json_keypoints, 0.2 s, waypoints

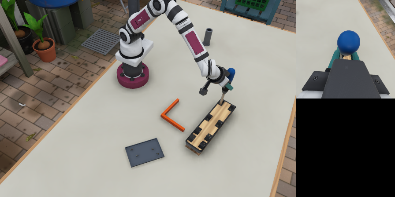R 476 22 935, 30 57 -76, 89 -46 0, 29. Camera 539 -804 1764, -31 55 -78, 87 49 1
{"arm": {"points": [440.1, -46.7, 1026.5, 454.4, 33.4, 934.9, 498.0, 10.7, 935.1]}}

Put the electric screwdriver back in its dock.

{"arm": {"points": [441.5, -55.9, 1024.0, 468.7, 19.8, 934.4, 486.7, 10.4, 934.3]}}
